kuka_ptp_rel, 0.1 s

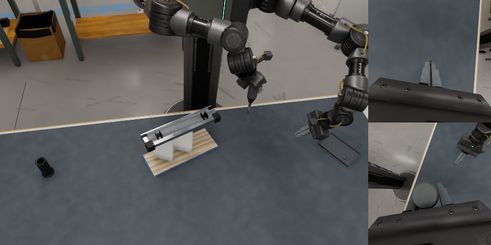R joints 106 -17 -97 63 -62 43 48, 437 212 295, -36 38 -85, 71 71 1, 37. L joints 76 63 -98 79 -67 28 -152, 457 442 56, -11 -50 -86, -97 -14 21, 2. Torso joints 725. Base. Camera 1267 30 1099, -62 -6 -78, -10 99 1

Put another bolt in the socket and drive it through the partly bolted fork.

R: PTP_REL {A1 0.28, A2 0.03, A3 0.13, A4 -0.01, A5 -0.12, A6 0.22, A7 0.05}
R: GRIP(27.2)
L: PTP_REL {A1 -0.26, A2 -0.20, A3 -1.39, A4 1.06, A5 4.71, A6 5.26, A7 0.55}
L: GRIP(0.0)
SET_torso({t1 -2.6})
